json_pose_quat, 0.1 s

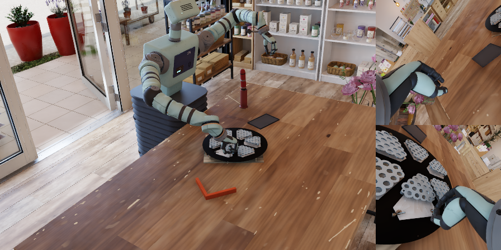R 614 -329 40, -2 -3 -100, 63 78 -4, 0, tips 15 32 90, 16 45 92, 6 37 54. L 469 332 295, 0 0 -100, -98 18 0, 10, tips 13 -27 105, 18 -51 105, 3 -50 105. Base. Camera 1396 -1574 1007, -55 68 -48, 80 60 -7
{"right": {"position": [0.614, -0.329, 0.040], "rotation": [0.006, -0.333, -0.943, 0.019], "gripper": 0.000, "thumb": [0.015, 0.032, 0.090], "index": [0.016, 0.045, 0.092], "middle": [0.006, 0.037, 0.054]}, "left": {"position": [0.469, 0.332, 0.295], "rotation": [0.002, -0.642, 0.767, 0.001], "gripper": 0.010, "thumb": [0.013, -0.027, 0.105], "index": [0.018, -0.051, 0.105], "middle": [0.003, -0.050, 0.105]}, "base": [0.000, 0.000, 0.000]}

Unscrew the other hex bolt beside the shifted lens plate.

{"right": {"position": [0.612, -0.328, 0.039], "rotation": [0.004, -0.230, -0.973, 0.017], "thumb": [0.015, 0.035, 0.089], "index": [0.016, 0.041, 0.090]}, "left": {"thumb": [0.013, -0.028, 0.105]}}
